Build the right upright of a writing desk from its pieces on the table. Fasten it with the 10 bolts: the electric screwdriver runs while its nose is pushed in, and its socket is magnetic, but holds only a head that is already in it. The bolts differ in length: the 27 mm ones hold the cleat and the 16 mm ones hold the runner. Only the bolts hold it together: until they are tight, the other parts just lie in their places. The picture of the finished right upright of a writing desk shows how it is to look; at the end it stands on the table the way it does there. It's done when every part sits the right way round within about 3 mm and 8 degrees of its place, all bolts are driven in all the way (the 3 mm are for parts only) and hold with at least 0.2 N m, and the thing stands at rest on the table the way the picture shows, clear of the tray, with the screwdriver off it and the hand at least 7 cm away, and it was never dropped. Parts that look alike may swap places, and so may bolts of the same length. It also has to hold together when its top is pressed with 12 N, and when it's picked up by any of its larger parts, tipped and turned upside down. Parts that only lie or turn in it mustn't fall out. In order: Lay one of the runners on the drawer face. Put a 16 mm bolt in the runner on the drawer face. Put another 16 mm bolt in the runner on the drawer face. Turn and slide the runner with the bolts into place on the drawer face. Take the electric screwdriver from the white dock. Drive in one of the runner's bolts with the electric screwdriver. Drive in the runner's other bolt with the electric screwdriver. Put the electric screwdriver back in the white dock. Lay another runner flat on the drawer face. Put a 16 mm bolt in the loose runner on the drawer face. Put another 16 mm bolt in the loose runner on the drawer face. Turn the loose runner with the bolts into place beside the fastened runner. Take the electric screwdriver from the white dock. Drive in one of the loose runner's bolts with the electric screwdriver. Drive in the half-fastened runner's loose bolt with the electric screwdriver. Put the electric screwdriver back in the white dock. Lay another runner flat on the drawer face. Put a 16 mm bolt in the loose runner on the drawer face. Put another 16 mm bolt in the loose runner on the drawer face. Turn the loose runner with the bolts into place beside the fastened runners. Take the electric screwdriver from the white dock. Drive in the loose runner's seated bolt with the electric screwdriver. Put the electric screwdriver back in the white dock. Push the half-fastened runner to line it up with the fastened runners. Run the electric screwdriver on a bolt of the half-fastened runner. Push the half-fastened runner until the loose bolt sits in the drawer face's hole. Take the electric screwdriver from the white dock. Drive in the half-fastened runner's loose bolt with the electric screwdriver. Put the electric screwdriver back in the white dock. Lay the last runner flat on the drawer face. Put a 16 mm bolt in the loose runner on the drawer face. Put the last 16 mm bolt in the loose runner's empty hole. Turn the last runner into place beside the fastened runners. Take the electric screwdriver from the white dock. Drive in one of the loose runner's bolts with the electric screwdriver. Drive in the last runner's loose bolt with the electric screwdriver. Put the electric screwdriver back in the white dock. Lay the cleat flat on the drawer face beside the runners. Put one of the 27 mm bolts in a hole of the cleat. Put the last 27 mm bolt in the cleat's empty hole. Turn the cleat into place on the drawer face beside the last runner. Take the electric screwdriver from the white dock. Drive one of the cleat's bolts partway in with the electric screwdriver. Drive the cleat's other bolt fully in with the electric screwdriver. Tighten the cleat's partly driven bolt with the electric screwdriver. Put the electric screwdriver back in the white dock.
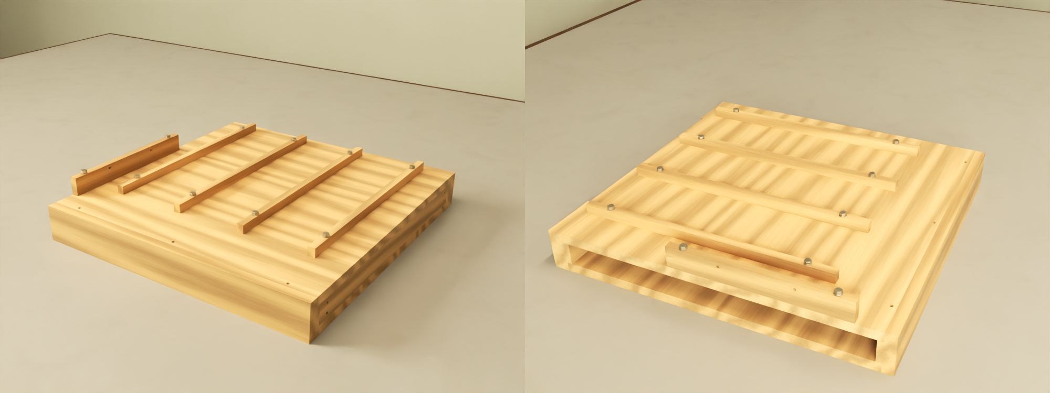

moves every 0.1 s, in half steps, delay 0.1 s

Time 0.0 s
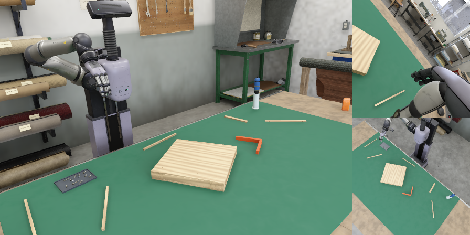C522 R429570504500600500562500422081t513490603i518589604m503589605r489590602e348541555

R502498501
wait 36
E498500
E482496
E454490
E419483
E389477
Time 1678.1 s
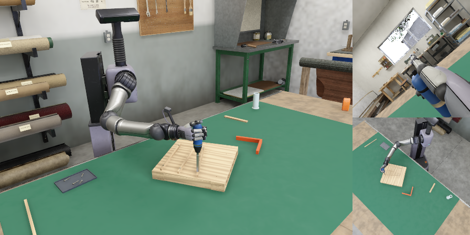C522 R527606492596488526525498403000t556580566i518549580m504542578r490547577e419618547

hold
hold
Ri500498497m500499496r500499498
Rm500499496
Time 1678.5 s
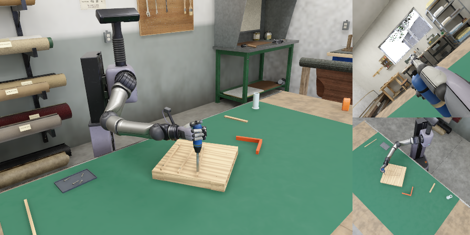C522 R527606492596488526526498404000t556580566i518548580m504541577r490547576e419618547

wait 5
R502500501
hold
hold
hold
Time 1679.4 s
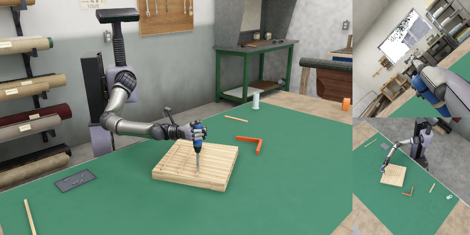C522 R527606492596488526525498403000t556579566i518547580m504541577r491546576e419618547

hold
hold
hold
hold
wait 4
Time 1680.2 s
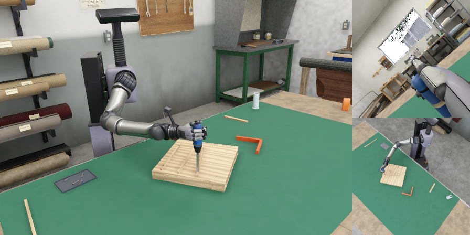C522 R527606492596488526525498403000t556579566i518547580m504541577r491546576e419618547

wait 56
R499500502
hold
hold
R500500500
hold
hold
hold
R501500503
hold
hold
hold
hold
hold
hold
hold
hold
hold
hold
hold
hold
hold
hold
hold
R502498501
hold
hold
R499500502r499499498
hold
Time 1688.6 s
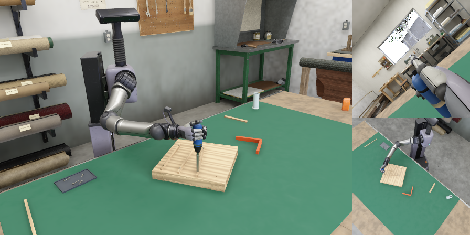C522 R527605491596488525525498403000t556579566i518547580m504541577r491546576e419618547

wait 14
R501498503
hold
hold
hold
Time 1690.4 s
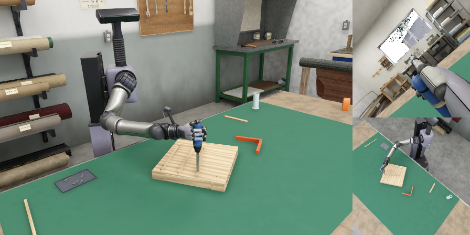C522 R527605491596488525525498403000t556579566i518547580m504540577r489546576e419618547

hold
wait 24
Ri501498497m500499497r501498497
Ri501497496m500499496
Ri500497495m500498495r500497496
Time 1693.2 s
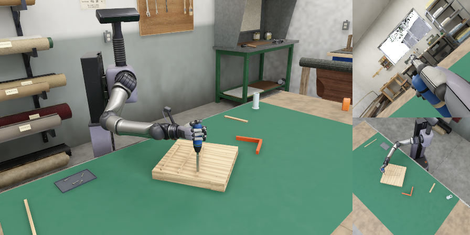C522 R527605491596487525525498403000t556579566i518547580m504540577r490546576e419618547

Ri499497495
Ri499497495m500498495
Rm500498493r500497496
Ri500497495
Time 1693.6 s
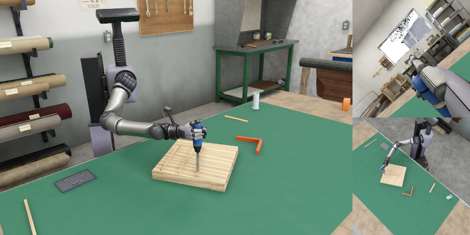C522 R527605491596487525525498403000t557579566i518545579m504539576r490544575e419618547

Ri499497495
Rm500498493r500498496
Ri499497495
R501498503502498501500r500498496
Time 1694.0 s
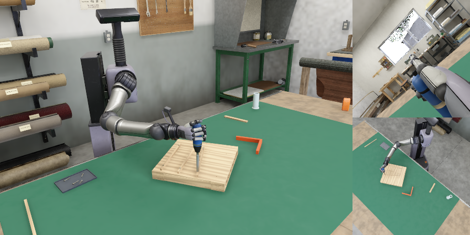C522 R527605491596487526525498403000t557579566i518544578m504538575r490543575e419618547

R499500502502494501500i500497495
R498500503502488501500r500498496
R497500505500486500500i500497495
R497498505500484500500r500498496
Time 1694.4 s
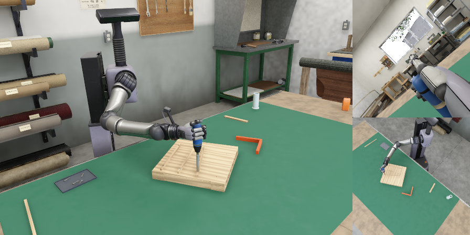C522 R527605492595487528528498404000t557579566i518543578m504537575r490542575e419618547

R497498505502484501500
R497498505501486503500i500497495r500498496
hold
hold
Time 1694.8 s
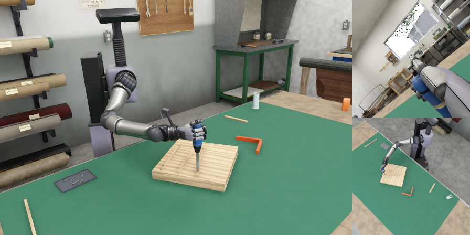C522 R526605492592487536536498407000t557579566i518543578m504537574r490542574e420616546

hold
Rr500498496
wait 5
Rm500499493
hold
hold
Rr500498496
